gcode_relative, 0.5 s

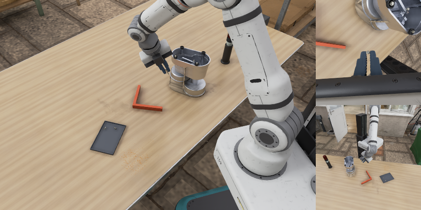R 247 -428 968, -43 -2 -90, -90 3 43, 7. Base. Camera 508 372 1679, -19 -65 -74, -96 27 1

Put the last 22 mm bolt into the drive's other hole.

G91 G1 X-93.6 Y-44.4 Z10.1 A-17.7 B-9.1 C-18.3 S7.4
